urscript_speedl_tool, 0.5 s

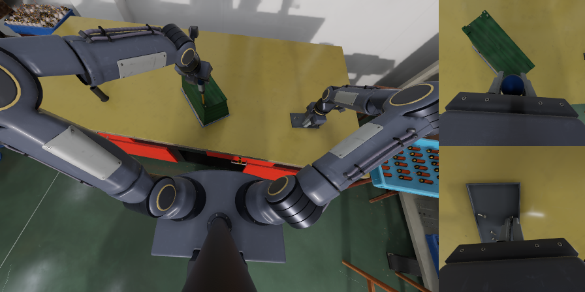R 472 694 425, 0 100 0, 2 0 -100, 5. L -70 432 469, 15 88 46, 95 0 -31, 35. Base. Camera 1469, 0 92 39, 100 0 0

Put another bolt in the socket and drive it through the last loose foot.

speedl(in_tool([-0.001, 0.001, 0.000, 0.00, 0.00, -0.01]), a=5) # right
rq_move(255) # right
speedl(in_tool([-0.001, -0.001, 0.001, 0.00, 0.00, 0.00]), a=5) # left
rq_move(255) # left
set_base([0.000, 0.000, 0.000])
